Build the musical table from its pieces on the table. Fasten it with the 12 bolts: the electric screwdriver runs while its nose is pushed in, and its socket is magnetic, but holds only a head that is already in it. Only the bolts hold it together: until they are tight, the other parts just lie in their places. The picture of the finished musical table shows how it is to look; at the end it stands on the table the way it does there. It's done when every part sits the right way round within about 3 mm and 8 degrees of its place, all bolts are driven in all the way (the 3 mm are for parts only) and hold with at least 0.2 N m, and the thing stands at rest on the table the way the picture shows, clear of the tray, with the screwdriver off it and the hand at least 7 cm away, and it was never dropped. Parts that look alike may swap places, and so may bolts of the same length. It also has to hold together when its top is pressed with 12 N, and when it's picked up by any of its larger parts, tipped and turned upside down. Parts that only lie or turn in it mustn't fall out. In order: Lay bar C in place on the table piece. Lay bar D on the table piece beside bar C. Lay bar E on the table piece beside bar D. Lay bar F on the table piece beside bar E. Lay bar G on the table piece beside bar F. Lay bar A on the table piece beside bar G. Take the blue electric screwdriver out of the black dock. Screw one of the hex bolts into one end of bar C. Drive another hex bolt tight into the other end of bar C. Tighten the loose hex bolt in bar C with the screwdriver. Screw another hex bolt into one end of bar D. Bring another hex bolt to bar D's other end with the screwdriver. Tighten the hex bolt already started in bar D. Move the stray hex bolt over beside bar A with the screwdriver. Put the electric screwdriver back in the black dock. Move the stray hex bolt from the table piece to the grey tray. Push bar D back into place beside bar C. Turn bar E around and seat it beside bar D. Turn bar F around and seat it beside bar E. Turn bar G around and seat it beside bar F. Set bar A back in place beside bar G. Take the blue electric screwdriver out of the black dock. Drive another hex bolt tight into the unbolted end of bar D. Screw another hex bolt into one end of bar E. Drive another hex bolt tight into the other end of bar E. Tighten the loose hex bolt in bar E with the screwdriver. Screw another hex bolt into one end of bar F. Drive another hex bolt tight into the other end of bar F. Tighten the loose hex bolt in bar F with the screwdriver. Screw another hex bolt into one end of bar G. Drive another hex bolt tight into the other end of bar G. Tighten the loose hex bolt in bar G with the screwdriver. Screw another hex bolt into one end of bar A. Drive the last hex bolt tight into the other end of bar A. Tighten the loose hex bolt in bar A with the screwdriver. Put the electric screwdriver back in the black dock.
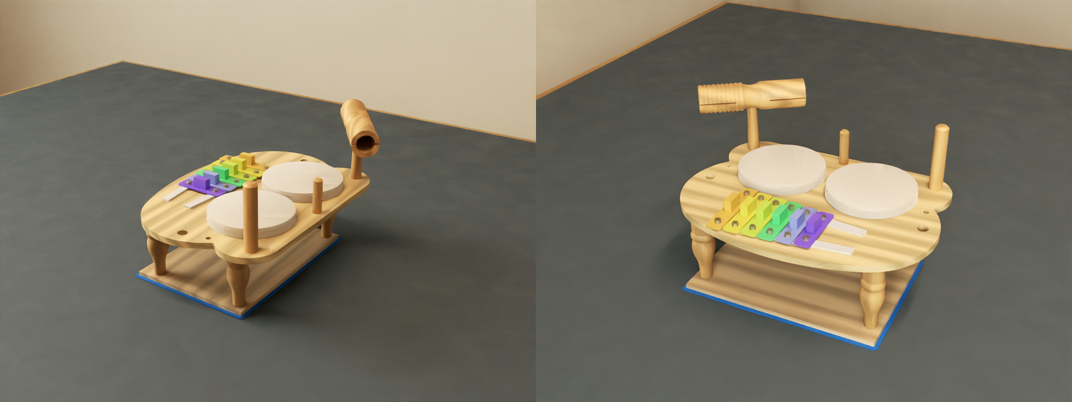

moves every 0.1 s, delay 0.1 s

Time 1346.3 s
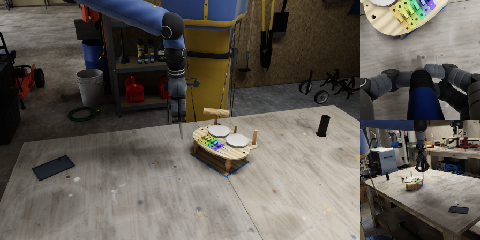C530 R500643502503600496507496400010t500482657i515515659m485513659e400526547

R550490506499484506500e561467470
R552492507499484504500
R553491506500485502500e549492484
R548495505500487500500
R541501504500490500500
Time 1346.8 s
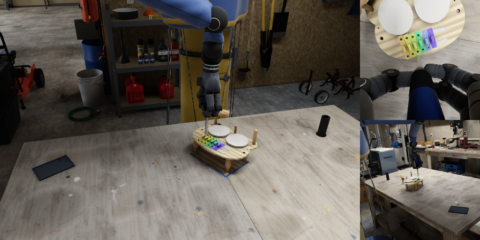C530 R528639504496600494536496407010t500482657i515515659m485513659e432512532

R529508504500493500500
R516512502
R505510501500499499500
R501504501
Ri500486493
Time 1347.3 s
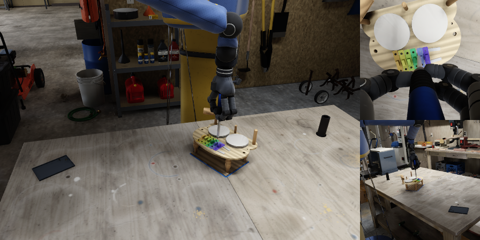C530 R538644505496600495544497410010t500482657i515515659m485513659e444516529

R501498501
hold
hold
hold
hold
hold
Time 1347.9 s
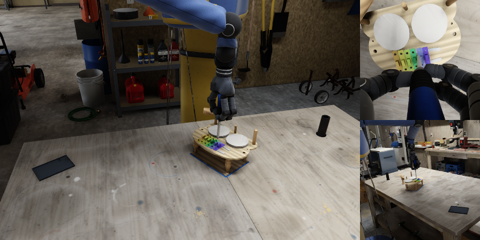C530 R538644505497600494544496410010t500482657i515515659m485513659e444517529

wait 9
R502500501e503499499
R504502501
R504503501
R504503500
R503503500
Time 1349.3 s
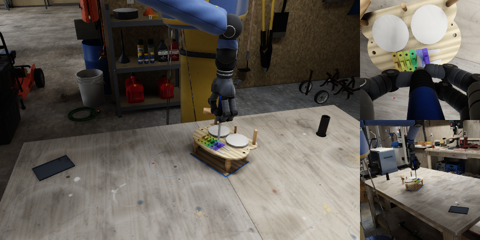C530 R539645505497600495544497410010t500482657i515515659m485513659e445517529

R503503501
R503503501
R502502501
R501502501
R501502501
